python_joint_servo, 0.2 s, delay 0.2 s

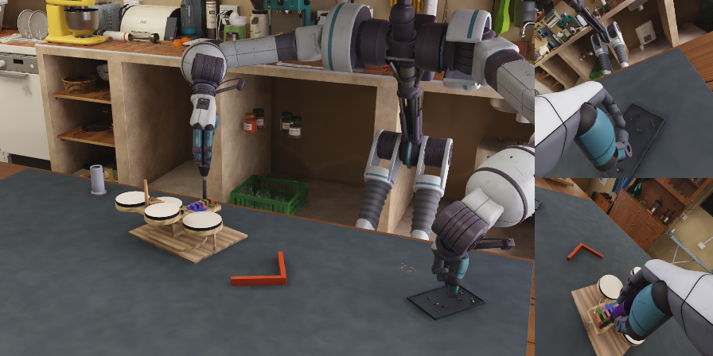R joints 38 79 -8 124 68 -60 17, 616 -403 965, 5 -3 -100, 94 34 3, 24, tips 22 36 153, 33 79 154, 9 82 154. L joints 107 39 -98 64 116 -99 -131, 731 305 789, -4 2 -100, 91 41 -3, 0, tips 24 -45 133, 27 -72 136, 9 -54 93. Torso joints 423. Base. Camera 2017 472 1547, -84 -41 -37, -44 90 0
right.servo_j([0.656, 1.383, -0.144, 2.169, 1.191, -1.050, 0.301])
right.gripper.move(0.024)
right.move_thumb(0.022, 0.036, 0.153)
right.move_index(0.033, 0.079, 0.154)
right.move_middle(0.009, 0.082, 0.154)
left.servo_j([1.866, 0.676, -1.708, 1.124, 2.029, -1.736, -2.282])
left.gripper.move(0.000)
left.move_thumb(0.024, -0.045, 0.133)
left.move_index(0.027, -0.072, 0.136)
left.move_middle(0.009, -0.054, 0.093)
torso.move(0.423)
base.move(0.000, 0.000, 0.000)

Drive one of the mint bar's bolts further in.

right.servo_j([0.651, 1.376, -0.150, 2.165, 1.181, -1.043, 0.299])
right.gripper.move(0.009)
right.move_thumb(0.023, 0.059, 0.146)
right.move_index(0.032, 0.072, 0.152)
right.move_middle(0.008, 0.068, 0.149)
left.servo_j([1.866, 0.675, -1.708, 1.122, 2.029, -1.736, -2.283])
left.move_index(0.027, -0.072, 0.135)
left.move_middle(0.009, -0.055, 0.092)
